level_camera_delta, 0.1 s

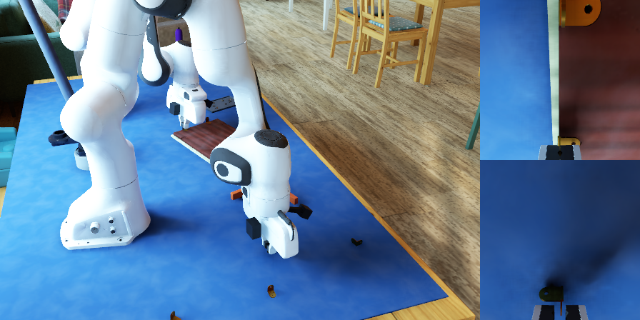R 55 736 908, 0 100 0, 43 0 -90, 9. L -209 724 1565, -11 99 -8, 60 0 -80, 0. Camera 758, -1 49 87, 100 2 0

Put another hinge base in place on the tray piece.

R504502501500500500501 L502502500501500497499
